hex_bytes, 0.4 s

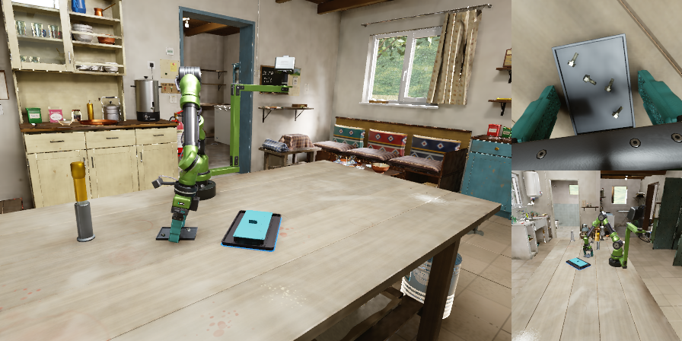R -227 423 859, -21 98 -1, -6 0 100, 94. Camera 438, 1 25 97, 100 -3 0

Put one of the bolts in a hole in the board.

81580279680D823820008
